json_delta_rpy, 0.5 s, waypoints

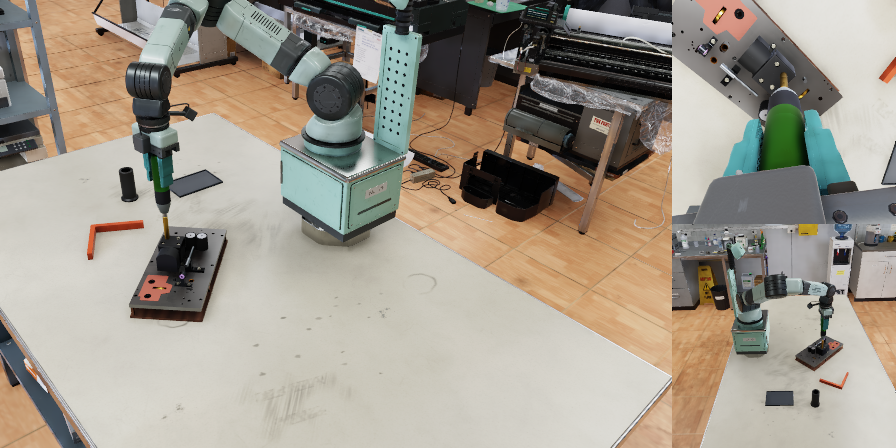R 442 -117 251, 0 -1 -100, 19 -98 1, 34. Camera 1001 1020 933, -59 -60 -54, -74 68 5

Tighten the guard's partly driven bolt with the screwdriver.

{"arm": {"position": {"x": -4.4, "y": 4.1, "z": 10.0}, "rotation": {"roll": 0.0, "pitch": 0.0, "yaw": 0.3}, "grip": 0.27}}
